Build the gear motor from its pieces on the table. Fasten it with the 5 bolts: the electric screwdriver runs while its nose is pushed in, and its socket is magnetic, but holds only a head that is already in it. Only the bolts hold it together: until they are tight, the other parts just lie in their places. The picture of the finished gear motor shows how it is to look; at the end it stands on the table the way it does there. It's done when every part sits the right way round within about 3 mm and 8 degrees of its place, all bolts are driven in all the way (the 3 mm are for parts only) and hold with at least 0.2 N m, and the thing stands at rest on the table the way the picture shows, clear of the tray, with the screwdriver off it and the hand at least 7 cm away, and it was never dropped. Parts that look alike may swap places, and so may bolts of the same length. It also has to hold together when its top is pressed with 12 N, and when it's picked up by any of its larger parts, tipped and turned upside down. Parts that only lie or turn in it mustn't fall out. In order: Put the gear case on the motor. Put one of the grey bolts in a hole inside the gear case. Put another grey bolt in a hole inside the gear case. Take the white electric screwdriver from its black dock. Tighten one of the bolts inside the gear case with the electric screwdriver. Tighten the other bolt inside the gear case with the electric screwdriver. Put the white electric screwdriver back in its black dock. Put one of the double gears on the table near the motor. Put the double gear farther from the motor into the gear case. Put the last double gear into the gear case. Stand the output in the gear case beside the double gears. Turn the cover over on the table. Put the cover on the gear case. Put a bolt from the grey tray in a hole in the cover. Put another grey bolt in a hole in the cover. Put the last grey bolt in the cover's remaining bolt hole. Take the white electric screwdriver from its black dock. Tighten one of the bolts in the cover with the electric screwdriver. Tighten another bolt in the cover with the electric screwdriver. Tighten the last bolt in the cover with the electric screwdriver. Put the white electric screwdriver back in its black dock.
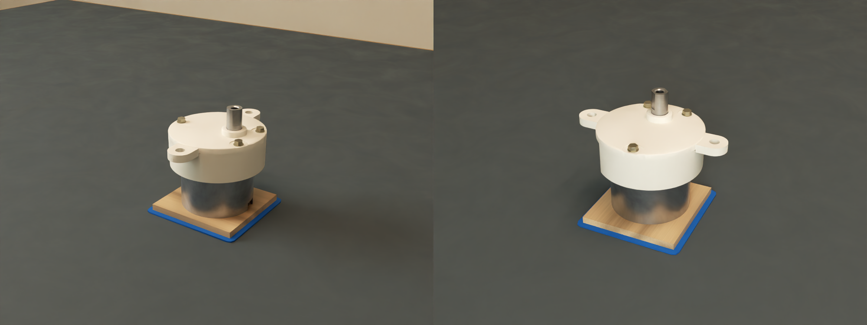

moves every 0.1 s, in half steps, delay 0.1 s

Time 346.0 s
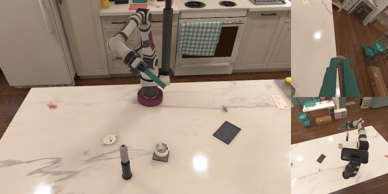C540 R517631421576547455487443419009

R598444502489472481500
R598446505489472481500
R599446506490472482500
R600444508490472482500
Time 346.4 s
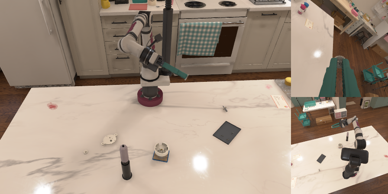C540 R537620421588535468496438421009

R598440512492472481500
R598440515493474480500
R598442517493474480500
R595444523493474480500
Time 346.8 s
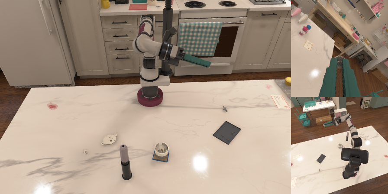C540 R557608423596524484504434425009

R590444527495474478500
R585448530496476480500
R577456530497478481500
R556468524497482484500
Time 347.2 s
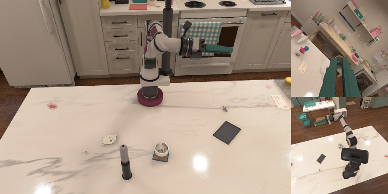C540 R575597428599511501508431428009

R536478515498488488500
R518490506
hold
hold
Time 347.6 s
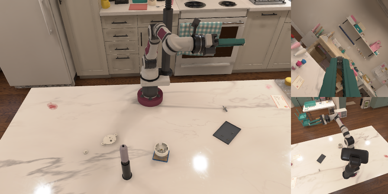C540 R584592432599503510509429430009

hold
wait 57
R499508498498498504500
R496524498494496508500
R489550496487492516500
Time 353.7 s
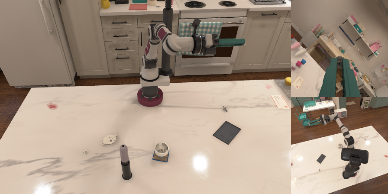C540 R584593432599504510510429430009

R481578495481486524500
R476600496477482529500
R475612498474482532500
R472616497474482535500
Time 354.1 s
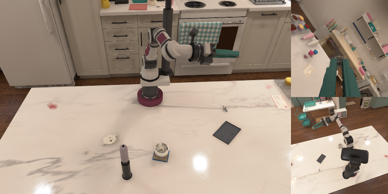C540 R581607431597519517525424441009

R468616493474480535500
R465616493477480535500
R464616494477482535500
R465616495479484534500
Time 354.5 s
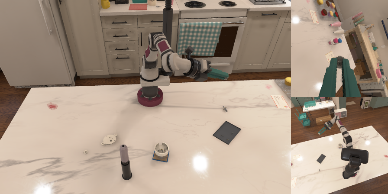C540 R574630429587544523549423460009

R469616494479484534500
R471616493479484534500
R471614490479484534500
R470612489480484532500
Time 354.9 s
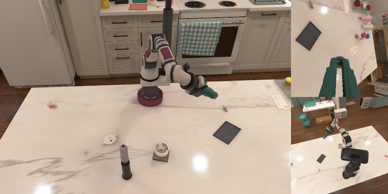C540 R568654428572565524569431478009

R468610490480484532500
R470608492480484532500
R471606493480486532500
R469606494482486531500
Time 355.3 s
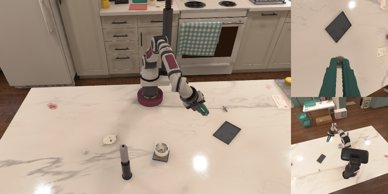C540 R562677426554582521584446495009

R465606493482486531500
R467606491482486531500
R472606492482486531500
R477610491483486530500
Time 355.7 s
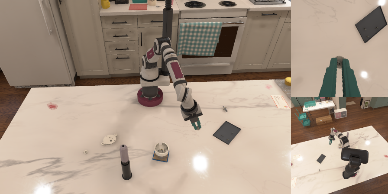C540 R555699425533593514593465510009

R477614491483486530500
R474612491483488527500
R472602492485490526500
R476588494487490522500
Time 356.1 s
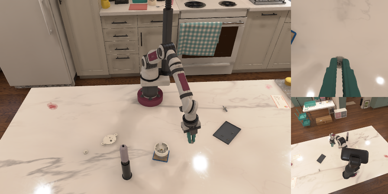C540 R550722423513599506596486522009

R484574493490492516500
R491556495495496509500
R494540499
R496524501498500501500
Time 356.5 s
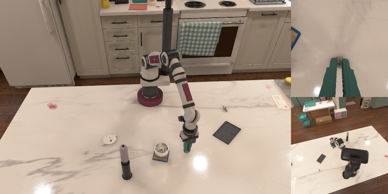C540 R547738422501600500596499528009

R497512500
R500504500
hold
hold
